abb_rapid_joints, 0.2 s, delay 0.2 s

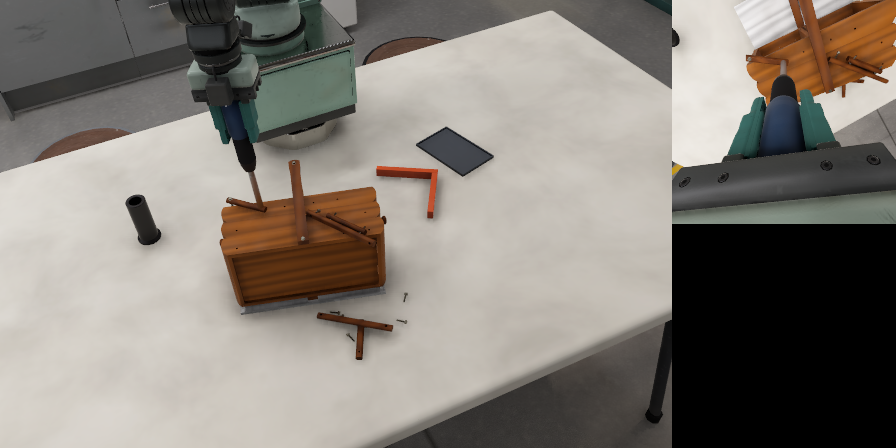R joints 16 20 -10 108 8 51 -2, 409 -204 322, 5 3 -100, 47 88 5, 34. Camera 1240 -337 920, -67 22 -70, 39 92 -8
MoveAbsJ [16.4,19.5,-9.8,108.4,7.7,50.5,-2.3], vmax, fine, tool0;
g_MoveTo 34.0;

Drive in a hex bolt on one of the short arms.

MoveAbsJ [16.3,19.5,-9.8,108.4,7.8,50.5,-2.2], vmax, fine, tool0;
g_MoveTo 0.5;
